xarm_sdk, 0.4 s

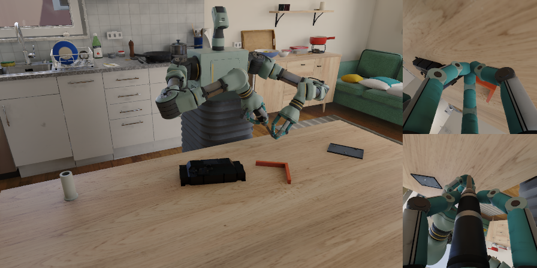R 428 12 172, 0 58 -81, -100 -1 -1, 24, tips 0 -22 146, 18 8 145, -15 7 144. L 429 95 79, 0 -58 -81, 0 81 -58, 0, tips 0 7 147, 4 -3 146, -4 -3 146. Base. Camera 1375 -708 625, -83 38 -41, 42 91 -1
right.set_servo_cartesian([427.8, 12.2, 172.5, -179.4, 35.5, -89.1])
right.set_gripper_position(141)
right.move_thumb(0.0, -22.2, 145.7)
right.move_index(18.3, 8.5, 145.4)
right.move_middle(-15.4, 7.2, 143.6)
left.set_servo_cartesian([429.3, 94.5, 78.6, -144.3, 0.0, 179.8])
left.set_gripper_position(0)
left.move_thumb(0.0, 7.0, 146.6)
left.move_index(4.2, -3.2, 145.7)
left.move_middle(-4.2, -2.7, 146.0)
base.move(0.0, 0.0, 0.0)

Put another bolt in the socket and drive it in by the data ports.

right.set_servo_cartesian([426.6, 13.8, 173.4, -179.4, 35.5, -89.1])
right.set_gripper_position(51)
right.move_thumb(2.0, 0.0, 133.8)
right.move_index(-5.8, -12.6, 125.4)
right.move_middle(-0.4, -3.8, 132.8)
left.set_servo_cartesian([429.2, 94.5, 78.8, -144.3, 0.0, 179.8])
left.set_gripper_position(80)
left.move_thumb(0.0, -9.6, 136.5)
left.move_index(-14.6, 8.2, 131.7)
left.move_middle(15.8, 8.9, 130.9)
base.move(0.0, -0.1, 0.0)
